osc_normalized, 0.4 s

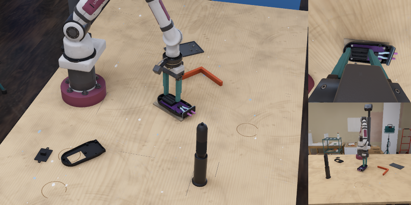R 341 19 45, 0 0 -100, 86 -51 0, 49. Camera 686 -1460 1160, -21 77 -60, 96 26 -1

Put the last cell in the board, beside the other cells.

[-0.006, -0.005, 0.100, -0.027, 0.014, -0.001, -0.23]
